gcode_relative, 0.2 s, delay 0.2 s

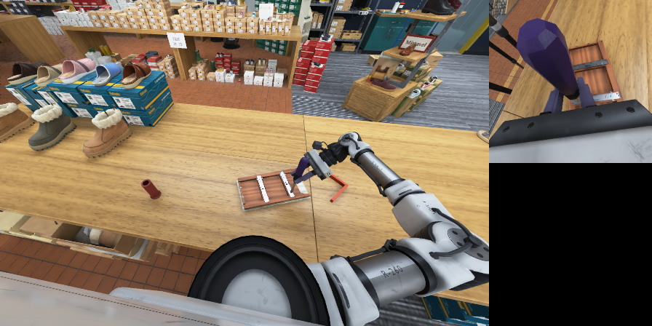R 651 -134 156, -30 70 -65, 92 39 0, 27. Base. Head 9 50. Camera 246 12 693, 64 10 -77, 16 -99 0

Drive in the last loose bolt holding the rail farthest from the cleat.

G91 G1 X0.2 Y0.0 Z-2.0 A0.0 B0.0 C0.0 S0.0
